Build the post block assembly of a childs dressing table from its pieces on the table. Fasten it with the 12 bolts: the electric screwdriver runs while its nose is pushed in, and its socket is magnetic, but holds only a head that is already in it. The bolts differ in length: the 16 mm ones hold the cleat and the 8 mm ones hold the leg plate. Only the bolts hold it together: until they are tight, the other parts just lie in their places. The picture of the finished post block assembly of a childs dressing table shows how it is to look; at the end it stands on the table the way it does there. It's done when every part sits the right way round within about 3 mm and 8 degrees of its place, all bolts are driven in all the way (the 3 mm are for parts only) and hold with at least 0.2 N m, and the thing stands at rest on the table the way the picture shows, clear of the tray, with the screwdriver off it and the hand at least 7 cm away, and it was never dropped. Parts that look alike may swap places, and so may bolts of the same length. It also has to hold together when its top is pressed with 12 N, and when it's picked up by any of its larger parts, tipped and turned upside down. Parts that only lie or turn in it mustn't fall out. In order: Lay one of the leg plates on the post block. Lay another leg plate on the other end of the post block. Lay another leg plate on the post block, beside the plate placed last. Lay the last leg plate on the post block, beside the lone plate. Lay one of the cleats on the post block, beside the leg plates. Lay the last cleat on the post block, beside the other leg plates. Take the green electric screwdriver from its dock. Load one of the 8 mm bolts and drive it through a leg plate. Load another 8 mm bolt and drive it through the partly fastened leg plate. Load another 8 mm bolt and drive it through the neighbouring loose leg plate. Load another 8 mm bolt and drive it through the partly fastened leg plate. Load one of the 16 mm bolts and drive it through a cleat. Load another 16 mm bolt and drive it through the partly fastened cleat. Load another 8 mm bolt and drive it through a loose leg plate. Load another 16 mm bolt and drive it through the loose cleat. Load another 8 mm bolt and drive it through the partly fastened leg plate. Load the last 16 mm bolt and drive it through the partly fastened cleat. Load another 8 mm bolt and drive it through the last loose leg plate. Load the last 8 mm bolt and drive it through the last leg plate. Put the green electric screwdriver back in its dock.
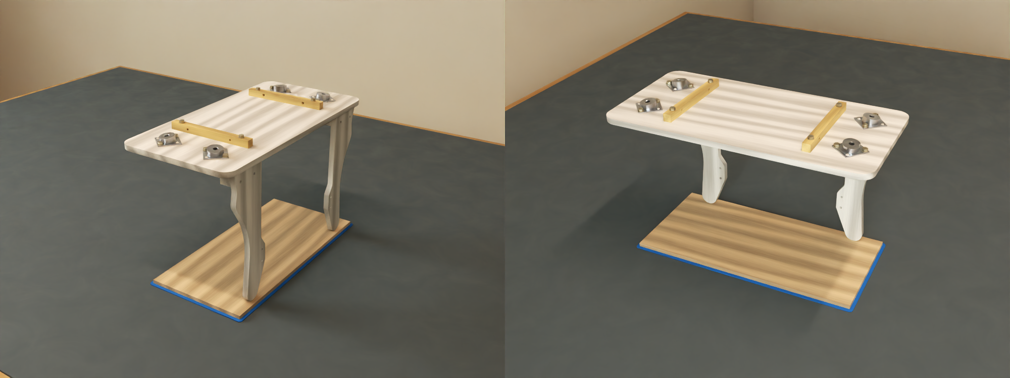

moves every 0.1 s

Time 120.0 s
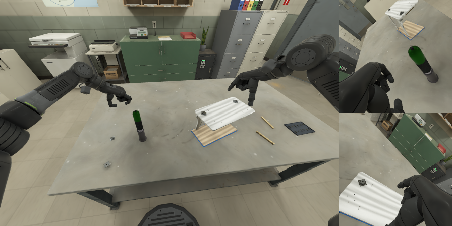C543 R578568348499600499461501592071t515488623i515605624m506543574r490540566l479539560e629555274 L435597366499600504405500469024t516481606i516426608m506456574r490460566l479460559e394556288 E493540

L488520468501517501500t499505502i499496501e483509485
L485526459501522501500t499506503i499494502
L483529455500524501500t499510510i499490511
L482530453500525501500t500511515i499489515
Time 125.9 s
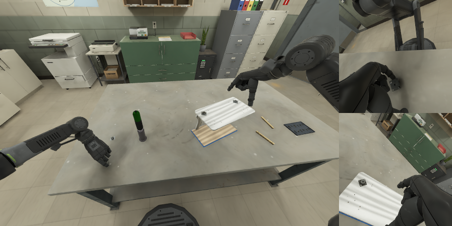C543 R578568348499600499461501592071t515488623i515605624m506543574r490540566l479539560e629556275 L413646317501600507423496564046t515496623i516412624m506456574r490460566l479460559e377574264 E493540

L496494504
L495494504i500499500
L495495504
L496495504
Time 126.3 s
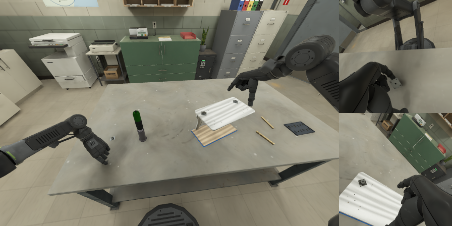C543 R578568348499600499461501592071t515488623i515605624m506543574r490540566l479539560e629556275 L411644319501600507423496564047t515496623i515411624m506456574r490460566l479460559e377573264 E493540

L496495504
L495495504
L495495504
L495496505
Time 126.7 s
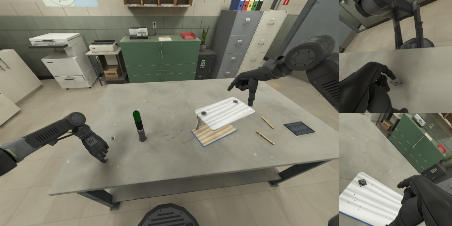C543 R578568348499600499461501592071t515488623i515605624m506543574r490540566l479539560e629556275 L409643321501600507423496564047t515496623i515410624m506456574r490460566l479460559e378573265 E493540

L495497505
L494499506
L494500506
L493501507i500501500
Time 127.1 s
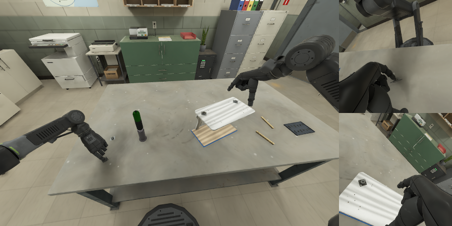C543 R578568348499600499461501592071t515488623i515605624m506543574r490540566l479539560e629556275 L407642324501600507423496564047t515496623i515410624m506456574r490460566l479460559e379573267 E493540

L493501506
L494499507
L495497505t500497496i500505493
L497495503t500494496i500505498
